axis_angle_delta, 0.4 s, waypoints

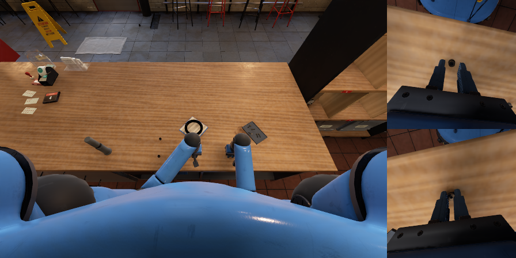R 352 -226 18, 0 0 -100, 0 100 0, 15. L 347 4 35, 0 0 -100, 0 100 0, 28. Base. Head 0 62. Camera 95 0 846, 47 0 -88, 0 -100 0

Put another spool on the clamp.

right position: 2.1 1.7 4.3; rotation: -0.11 -0.99 0.04 0.1; gripper: 1.0
left position: 0.0 0.0 0.0; rotation: -0.43 -0.79 -0.43 0.1
base: 0.0 0.0 0.0
head: 0.1 0.1
